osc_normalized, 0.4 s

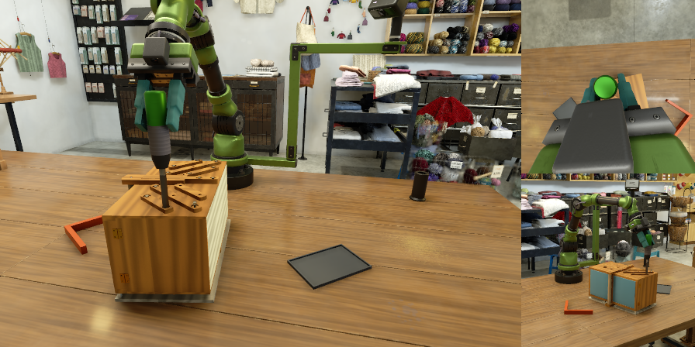R 590 76 319, 57 10 -82, 15 -99 -1, 35. Camera 1021 324 400, -93 -19 -33, -21 98 1

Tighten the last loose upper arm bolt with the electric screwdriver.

[-0.003, 0.001, 0.040, 0.000, 0.000, 0.000, 0.46]
